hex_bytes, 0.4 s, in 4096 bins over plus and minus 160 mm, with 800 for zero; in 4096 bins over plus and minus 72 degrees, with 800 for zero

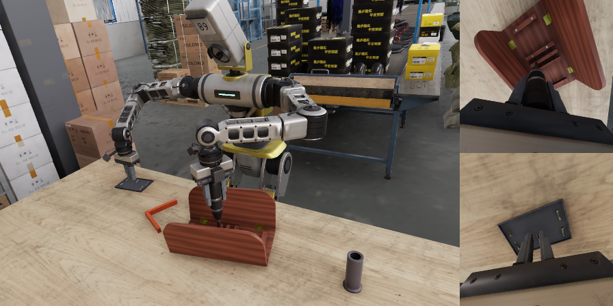R -508 660 1214, 0 100 0, -86 0 52, 14. L -91 510 764, -1 100 0, 87 1 48, 38. Base. Camera 1462, -4 43 90, 100 10 0

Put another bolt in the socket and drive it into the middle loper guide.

800800800800800800E047FF7F8817800800800FFF800800800
